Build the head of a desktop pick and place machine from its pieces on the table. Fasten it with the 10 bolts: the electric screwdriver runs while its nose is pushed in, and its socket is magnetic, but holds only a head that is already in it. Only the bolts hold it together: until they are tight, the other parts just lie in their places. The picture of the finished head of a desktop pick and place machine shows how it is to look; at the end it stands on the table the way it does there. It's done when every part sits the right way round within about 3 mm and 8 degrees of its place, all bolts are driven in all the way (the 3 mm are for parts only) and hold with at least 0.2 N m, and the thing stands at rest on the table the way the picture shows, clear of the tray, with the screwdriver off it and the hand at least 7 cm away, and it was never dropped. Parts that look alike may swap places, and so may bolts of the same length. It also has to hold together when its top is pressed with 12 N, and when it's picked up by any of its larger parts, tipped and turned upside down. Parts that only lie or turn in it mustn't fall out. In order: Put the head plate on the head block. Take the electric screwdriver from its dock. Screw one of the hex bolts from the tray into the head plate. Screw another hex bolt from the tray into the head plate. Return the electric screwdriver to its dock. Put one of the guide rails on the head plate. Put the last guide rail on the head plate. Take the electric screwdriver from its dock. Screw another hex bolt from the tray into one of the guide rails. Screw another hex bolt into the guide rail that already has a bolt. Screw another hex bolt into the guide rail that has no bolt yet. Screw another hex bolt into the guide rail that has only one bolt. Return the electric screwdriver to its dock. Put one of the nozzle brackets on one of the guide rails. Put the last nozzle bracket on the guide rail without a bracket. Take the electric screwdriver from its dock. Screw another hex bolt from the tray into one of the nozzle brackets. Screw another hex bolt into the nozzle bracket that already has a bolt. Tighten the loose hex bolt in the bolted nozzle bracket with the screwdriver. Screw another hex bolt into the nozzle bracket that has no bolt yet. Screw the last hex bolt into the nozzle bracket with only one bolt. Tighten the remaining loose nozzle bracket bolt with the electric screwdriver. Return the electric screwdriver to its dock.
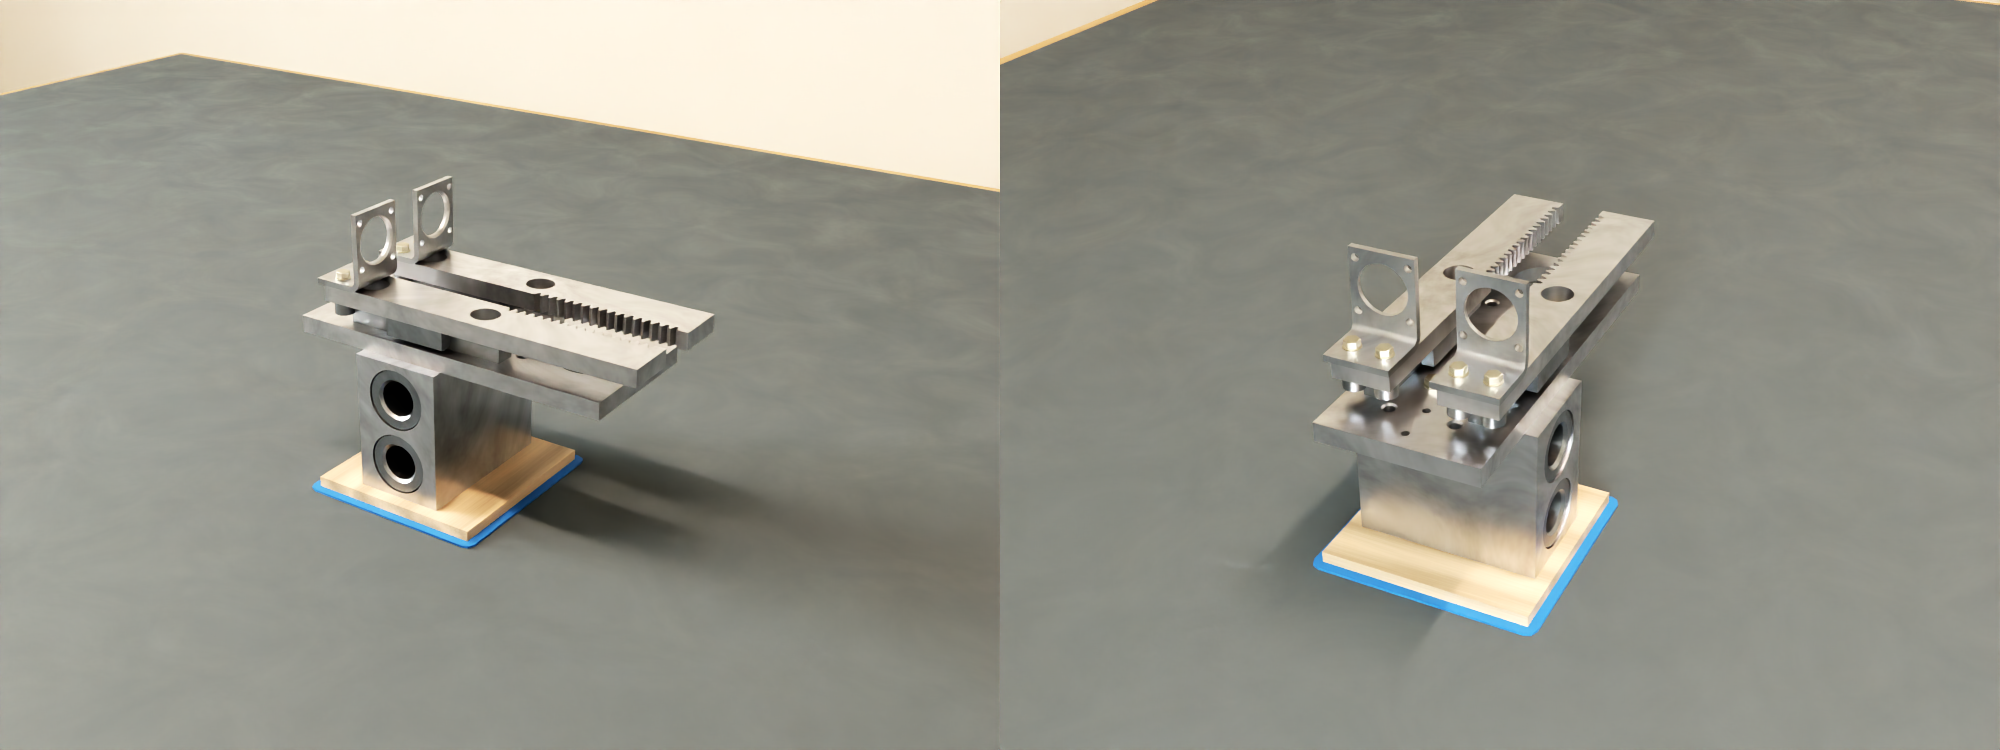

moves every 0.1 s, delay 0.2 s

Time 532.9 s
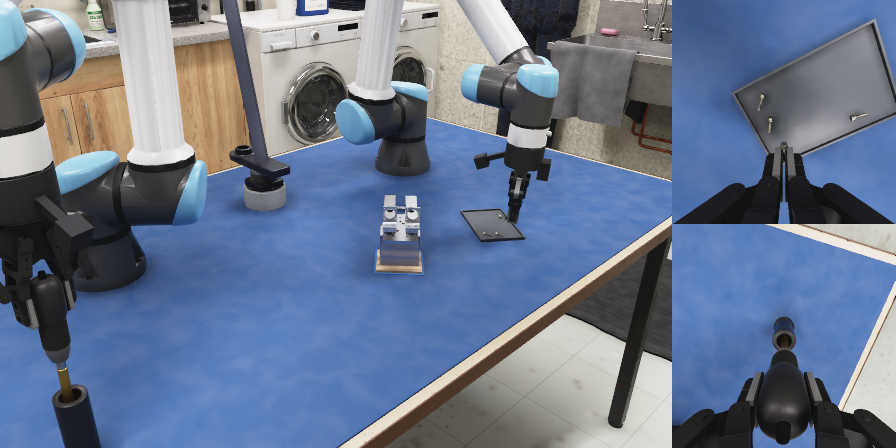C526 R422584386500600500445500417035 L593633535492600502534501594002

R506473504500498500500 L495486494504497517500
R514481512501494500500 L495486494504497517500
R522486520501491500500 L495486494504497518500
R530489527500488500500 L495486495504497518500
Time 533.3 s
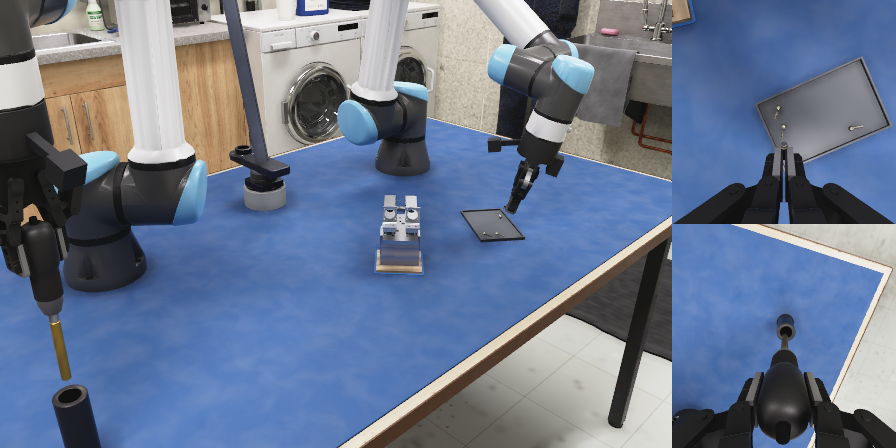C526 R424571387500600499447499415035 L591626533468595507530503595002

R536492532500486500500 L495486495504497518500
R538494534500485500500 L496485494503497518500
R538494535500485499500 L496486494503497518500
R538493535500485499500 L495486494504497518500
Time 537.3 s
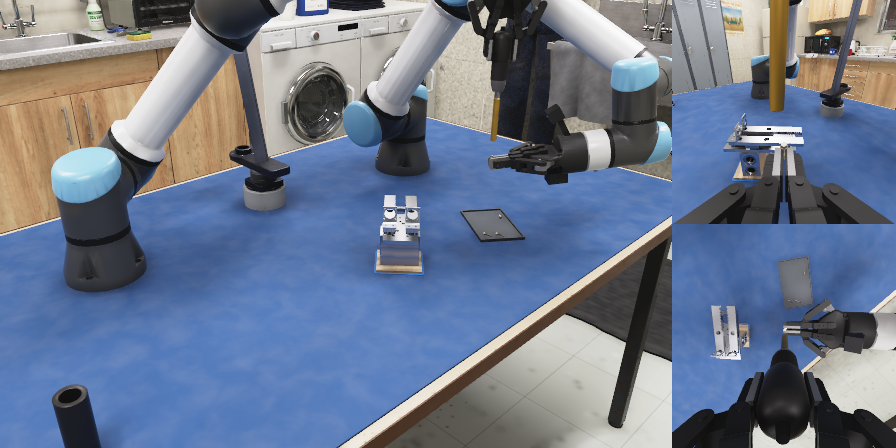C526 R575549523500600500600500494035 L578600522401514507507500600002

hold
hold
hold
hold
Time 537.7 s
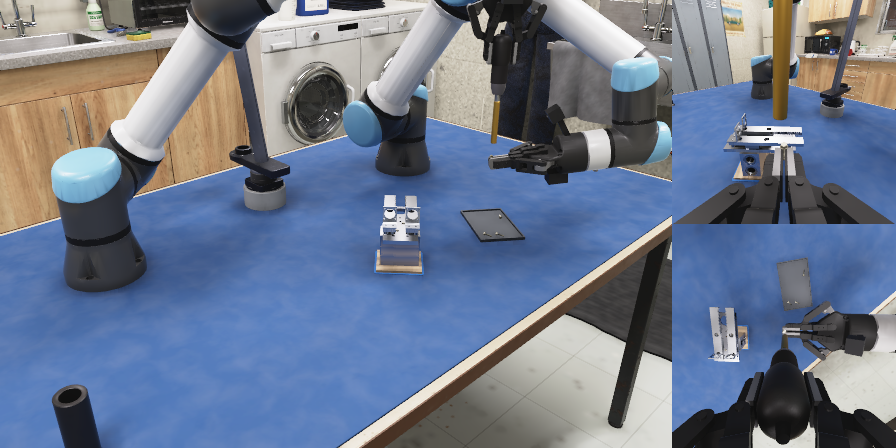C526 R575550522501600500600499494035 L578600522401514507507500600002

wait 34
L500500500500500498500
L500500500500500497500
L500499500500500496500
L501499500500500496500
L501499500499500496500
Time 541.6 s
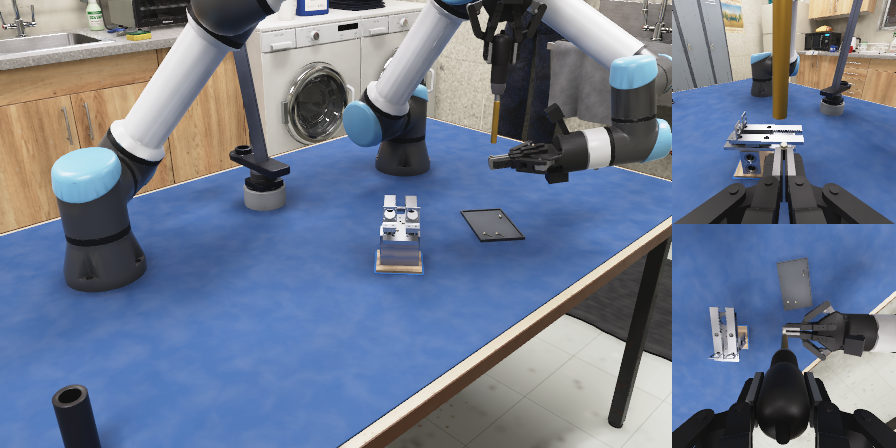C526 R575550522501600500600499494035 L578600522402517507507500600002

L500500500500500497500
hold
hold
hold
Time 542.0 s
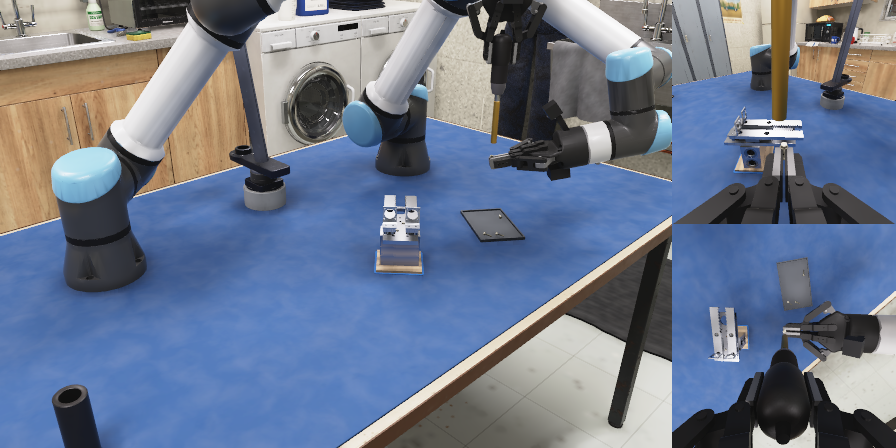C526 R575550522501600500600499494035 L578599522403522507507500600002

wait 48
R500500501
R500500502
R500501502
R500504501
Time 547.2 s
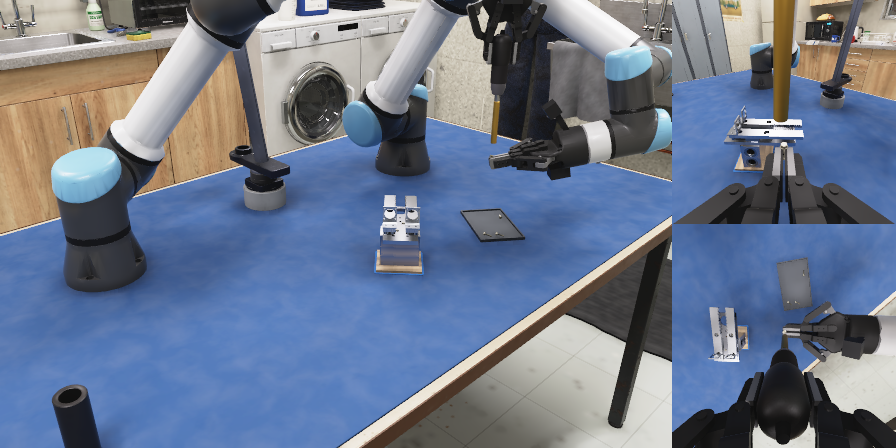C526 R575550523501600500600499494035 L578599522403522507507500600002

R500507500
R500507500
R500507500
R500508500
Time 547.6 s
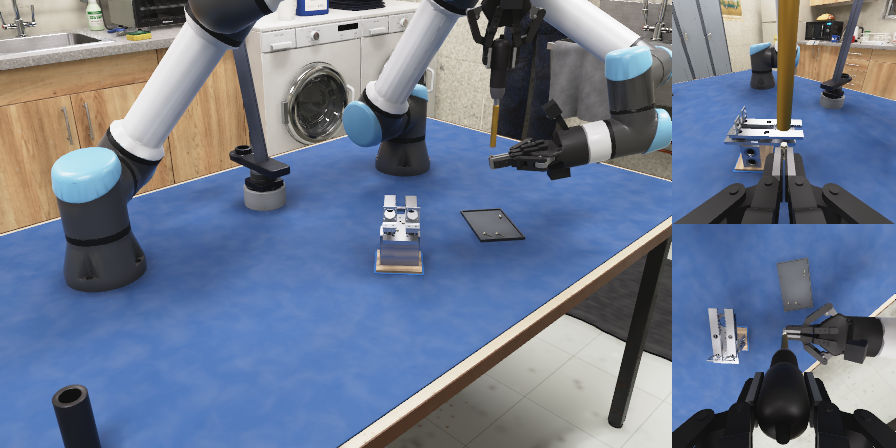C526 R575553523500600500600500494035 L578599522403522507507500600002

R500507500
R499504500
R499503500
R500504500
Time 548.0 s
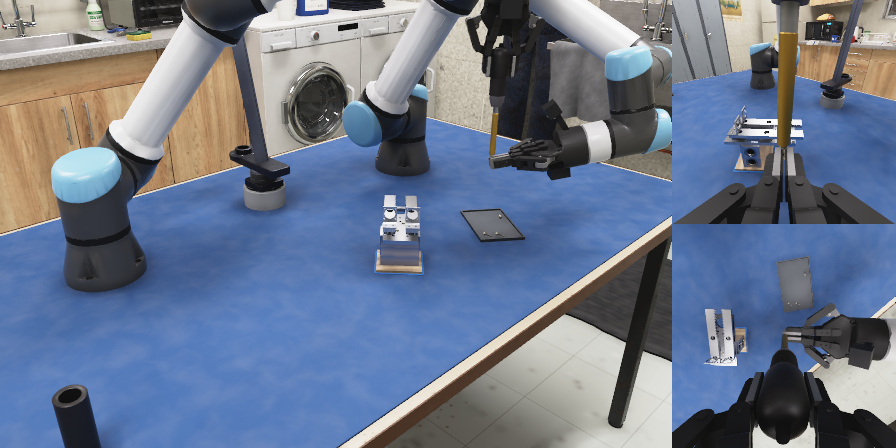C526 R575556523500600500600500494035 L578599522403522507507500600002

R501505500
R500506500
hold
hold
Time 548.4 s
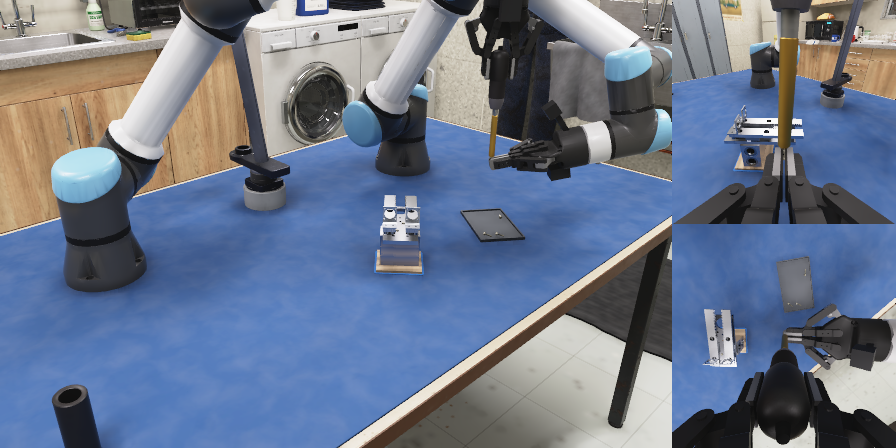C526 R575557523501600500600499494035 L578600522403522507507500600002

R501503500
R501501500
R500501500
R500501500
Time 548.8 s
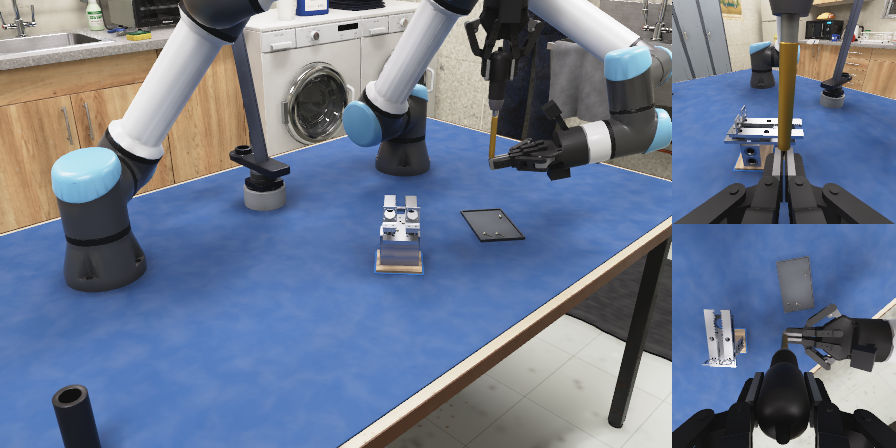C526 R575557523500600500600500494035 L578600522403523507507500600002

hold
hold
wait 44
L500499500500500500506
hold
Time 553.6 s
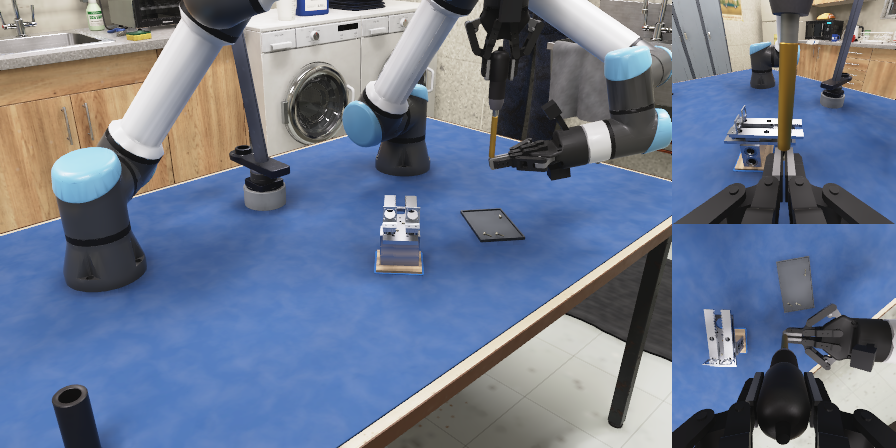C526 R575557523501600500600499494035 L578599522403522507507500600002

hold
hold
hold
R499498500
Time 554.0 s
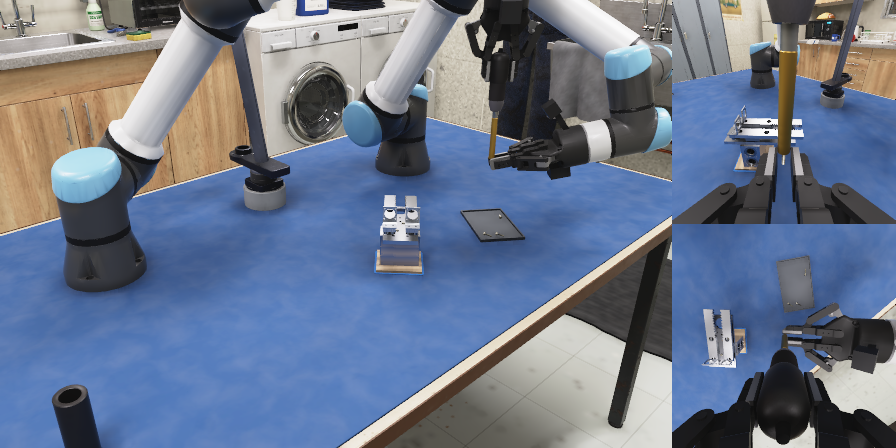C526 R575558523501600500600499494035 L578599522403523507507500600012

R497497500
R494497499 L501500500
R490497498 L504500500
R485498493 L509498499
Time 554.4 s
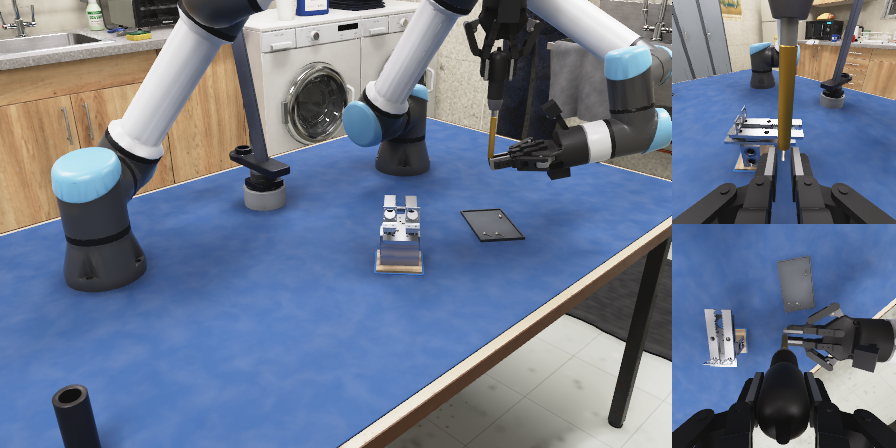C526 R574557523500600500600500494035 L578599522403522507507500600012

R479500488 L514497499500500500503
R474504482501500500500 L516498501501498499503
R470506478 L515500502503496497494
R469508477501500501500 L511503505505494494500
